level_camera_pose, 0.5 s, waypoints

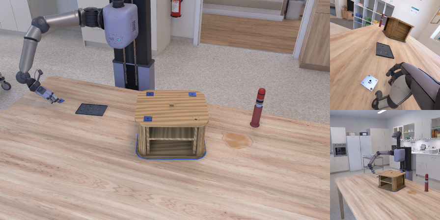R -595 890 1410, 29 88 37, 79 0 -61, 28, tips 13 11 91, 13 67 91, 5 36 62, -8 34 56. Base. Camera 912, 0 56 83, 100 -1 0
R351723602529588537579500439028t500500500i500500500m500500500r500500500 B500500500

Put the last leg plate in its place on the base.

R354727607533584543579500439028t499500500r500500499
